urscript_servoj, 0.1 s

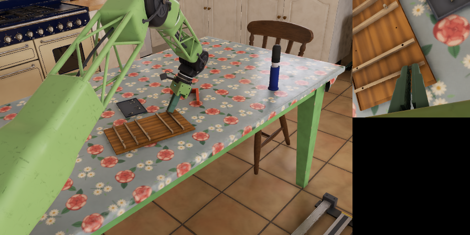R joints 18 63 70 22 73 -137, 955 -199 19, -26 45 -86, 94 33 -11, 5. Torso joints 609. Base. Camera -150 -360 633, 86 10 -50, 8 -99 -7
servoj([0.3100, 1.0975, 1.2170, 0.3762, 1.2673, -2.3833])
rq_move(242)
set_torso([0.609])
set_base([0.000, 0.000, 0.0000])

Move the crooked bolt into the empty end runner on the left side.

rq_move(208)
set_base([0.000, 0.000, 0.0001])
